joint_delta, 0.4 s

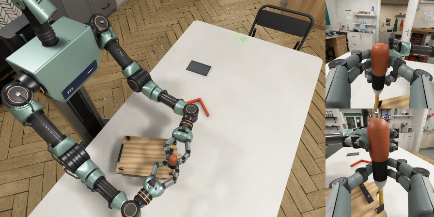R joints 45 10 43 95 -86 -3, 673 -109 207, 19 98 -4, 98 -19 1, 22, tips 0 -20 145, 12 20 146, -12 20 146. L joints 46 -10 46 85 -74 3, 674 -94 254, 16 -99 4, -99 -16 2, 28, tips 0 23 145, 12 -22 146, -12 -22 146. Torso joints 671. Base. Camera 833 -365 1088, -32 46 -83, 86 51 -5

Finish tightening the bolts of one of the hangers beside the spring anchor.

R507498471499499478485t500531484i500472487m500473488 L504502477508500480485t500468485i500526489m500526489 B500500500
